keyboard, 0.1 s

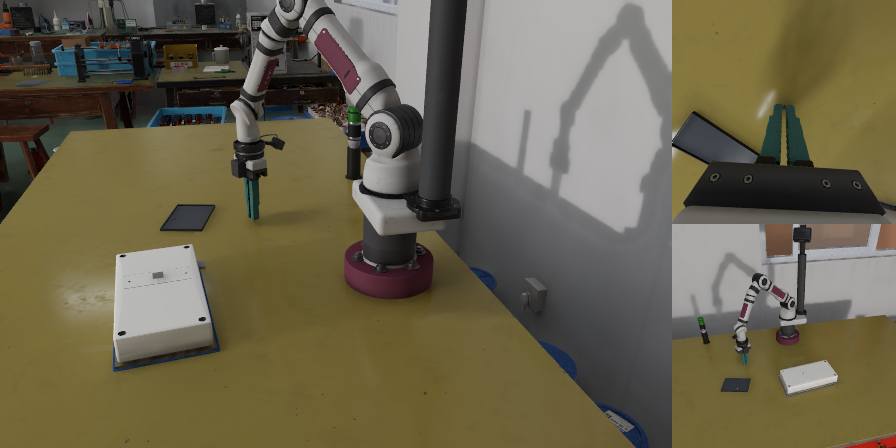R -193 518 1221, -1 100 0, 63 0 -78, 6. Camera 1303, 0 41 91, 100 0 0

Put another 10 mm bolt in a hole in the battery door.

> a1 r5 s2
